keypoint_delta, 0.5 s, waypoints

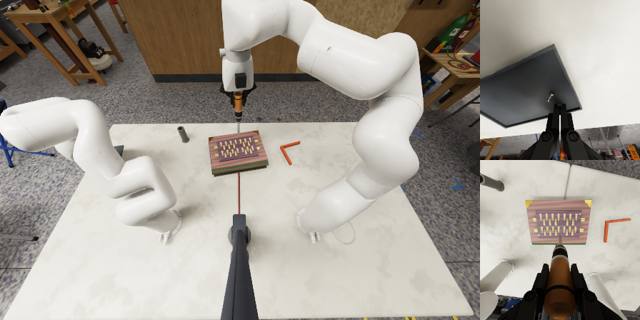R -6 390 513, 0 100 -1, 98 0 19, 31. L -774 763 471, -25 97 5, -20 0 -98, 2. Camera 794, 0 85 53, 100 0 0

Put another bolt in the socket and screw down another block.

R500499500531500506470500494 L507452502507501503505501494
